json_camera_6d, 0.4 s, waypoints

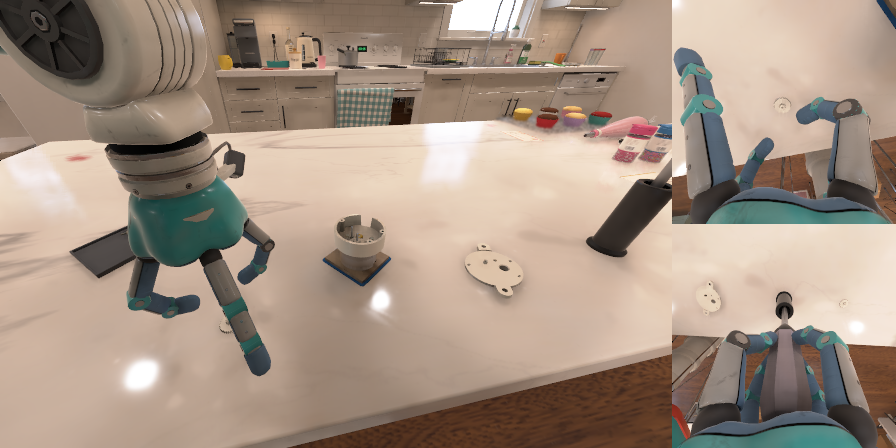R 433 -164 250, 1 81 58, 86 29 -41, 25, tips 0 -18 122, 20 0 123, 0 20 122, -18 0 122. L -119 72 251, -1 82 57, 77 -36 52, 38, tips 0 26 111, 93 0 111, 0 -25 111, -96 0 108. Base. Head -5 35. Camera 257, 0 -82 -58
{"right": {"position": [0.433, -0.164, 0.250], "rotation": [0.505, -0.505, 0.700, 0.863, 0.288, -0.414], "gripper": 0.025, "thumb": [0.000, -0.018, 0.122], "index": [0.020, 0.000, 0.123], "middle": [0.000, 0.020, 0.122], "ring": [-0.018, 0.000, 0.122]}, "left": {"position": [-0.119, 0.072, 0.251], "rotation": [-0.635, -0.446, 0.631, 0.773, -0.359, 0.524], "gripper": 0.038, "thumb": [0.000, 0.026, 0.111], "index": [0.093, 0.000, 0.111], "middle": [0.000, -0.025, 0.111], "ring": [-0.096, 0.000, 0.108]}, "base": [0.000, 0.000, 0.000], "head": [-0.085, 0.612]}

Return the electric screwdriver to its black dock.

{"right": {"position": [0.434, -0.110, 0.287], "rotation": [0.504, -0.505, 0.700, 0.863, 0.288, -0.414], "gripper": 0.010, "thumb": [0.000, 0.012, 0.101], "index": [-0.022, -0.003, 0.088], "middle": [-0.001, -0.021, 0.088], "ring": [0.022, -0.003, 0.086]}, "left": {"position": [-0.119, 0.072, 0.251], "rotation": [-0.635, -0.446, 0.631, 0.772, -0.359, 0.524], "gripper": 0.037, "thumb": [0.000, 0.026, 0.111], "index": [0.096, 0.000, 0.108], "middle": [0.000, -0.025, 0.111], "ring": [-0.096, 0.000, 0.109]}, "base": [0.000, 0.000, 0.000], "head": [-0.082, 0.612]}
